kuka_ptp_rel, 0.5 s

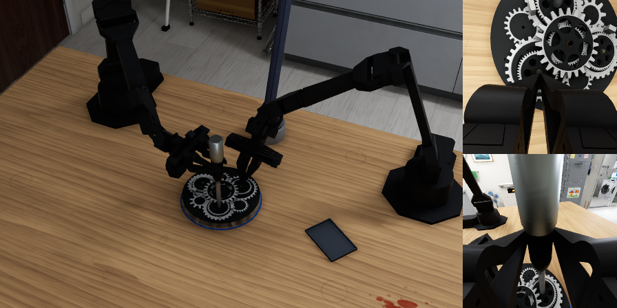R joints 47 17 111 123 44 41, 348 10 182, 13 98 -15, 99 -13 1, 28. L joints 75 22 99 -26 47 -90, 244 27 44, 37 -15 -92, -4 -99 15, 0. Camera 1323 502 1231, -66 -31 -68, -41 91 -1

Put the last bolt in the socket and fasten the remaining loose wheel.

R: PTP_REL {A1 0.35, A2 -0.88, A3 2.73, A4 5.10, A5 1.51, A6 -6.14}
R: GRIP(18.1)
L: PTP_REL {A1 0.05, A2 -0.04, A3 0.00, A4 0.01, A5 -0.01, A6 -0.02}
L: GRIP(0.1)
